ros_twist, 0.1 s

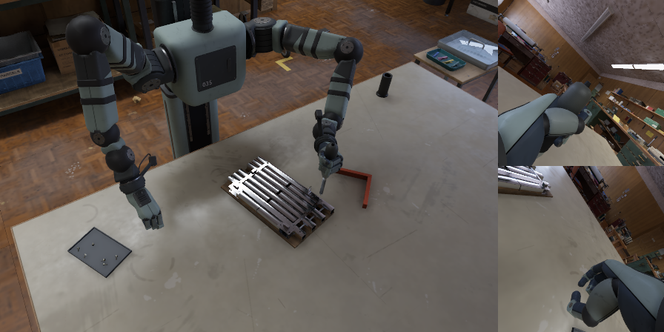R 434 -375 74, 1 -4 -100, 99 13 0, 4, tips 15 28 91, 15 52 92, 5 36 62, -9 34 55. L 600 36 210, 25 -96 11, -96 -26 -8, 0, tips 31 -55 85, 16 -28 62, 5 -27 61, -7 -24 57. Base. Camera 1101 -506 939, -59 38 -71, 54 84 1

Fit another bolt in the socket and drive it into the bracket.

right_twist: {linear: {x: 0.011, y: -0.077, z: 0.014}, angular: {x: 0.01, y: 0.01, z: -1.10}}
right_gripper: {position: 0.004}
right_thumb: {thumb_x: 0.000, thumb_y: 0.000, thumb_z: 0.000}
right_index: {index_x: 0.000, index_y: 0.000, index_z: 0.000}
right_middle: {middle_x: 0.000, middle_y: 0.000, middle_z: 0.000}
right_ring: {ring_x: 0.000, ring_y: 0.000, ring_z: 0.000}
left_twist: {linear: {x: 0.004, y: 0.011, z: -0.058}, angular: {x: 0.00, y: 0.00, z: 0.00}}
left_gripper: {position: 0.000}
left_thumb: {thumb_x: 0.000, thumb_y: 0.000, thumb_z: 0.000}
left_index: {index_x: 0.000, index_y: 0.000, index_z: 0.000}
left_middle: {middle_x: 0.000, middle_y: 0.000, middle_z: 0.000}
left_ring: {ring_x: 0.000, ring_y: 0.000, ring_z: 0.000}
cmd_vel: {linear: {x: 0.000, y: 0.000}, angular: {z: 0.00}}
